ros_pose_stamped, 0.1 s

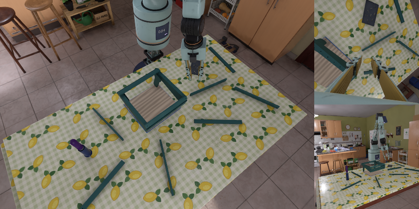R 656 -138 231, 16 15 -98, 69 69 21, 40. Base. Camera 1077 -705 1050, -41 28 -87, 57 82 0
pose: {position: {x: 0.6563, y: -0.1379, z: 0.2311}, orientation: {x: 0.380, y: 0.919, z: 0.098, w: 0.045}}
gripper: {position: 0.0400}
base: {forward: 0.0000, left: 0.0000, turn_left: 0.000}

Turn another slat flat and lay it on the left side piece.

pose: {position: {x: 0.6938, y: -0.0979, z: 0.2331}, orientation: {x: 0.310, y: 0.939, z: 0.143, w: 0.050}}
